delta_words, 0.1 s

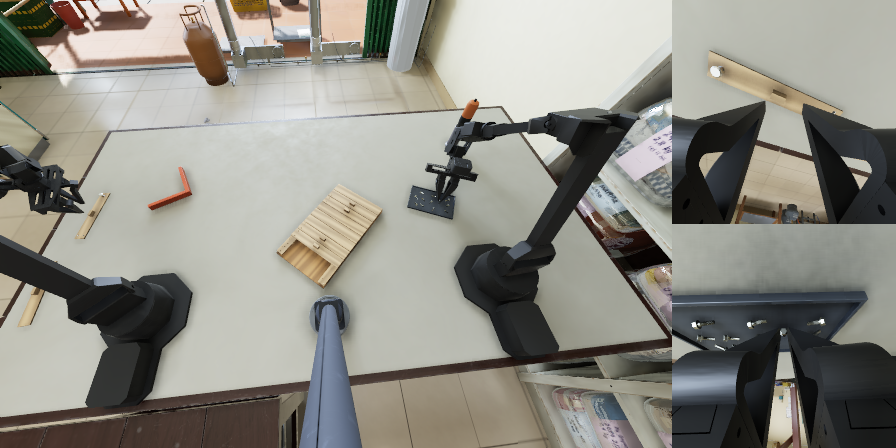R 349 635 465, -17 80 -57, 96 0 -28, 6. L -786 592 404, -11 99 2, 37 6 -93, 34. Head -6 60. Camera 652, 0 87 50, 100 0 0

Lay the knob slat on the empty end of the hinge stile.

R right 0 tipaway 0 close 4 L left 3 down 1 away 4 tipnear 2 cw 13 tipright 3 close 1
